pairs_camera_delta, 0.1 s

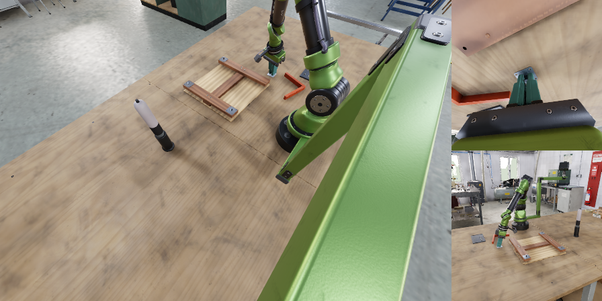R 247 -416 800, 22 30 93, -61 -70 38, 7. Camera 527, 0 -47 -88

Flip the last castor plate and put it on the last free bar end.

position x=+0 y=-2 z=-4 grip=-7
